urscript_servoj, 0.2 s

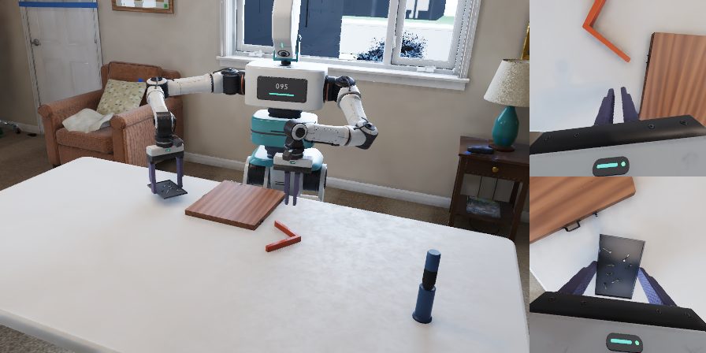R joints 84 62 -95 93 -93 79 -18, 479 -365 46, 2 1 -100, 76 -66 0, 96. L joints 68 21 -65 81 -113 102 53, 523 115 70, 0 -1 -100, 2 -100 1, 16. Torso joints 312. Base. Camera 2025 326 767, -91 -19 -37, -21 98 3
servoj([1.4646, 1.0787, -1.6515, 1.6233, -1.6297, 1.3805, -0.3058]) # right
rq_move(64) # right
servoj([1.1859, 0.3748, -1.1308, 1.4053, -1.9749, 1.7798, 0.9307]) # left
rq_move(223) # left
set_torso([0.312])
set_base([0.000, 0.000, 0.0000])

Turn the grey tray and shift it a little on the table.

servoj([1.4649, 1.0493, -1.6403, 1.5822, -1.6277, 1.3911, -0.1758]) # right
rq_move(91) # right
servoj([1.1848, 0.3768, -1.1304, 1.4080, -1.9749, 1.7792, 0.9312]) # left
set_base([0.000, 0.000, -0.0002])
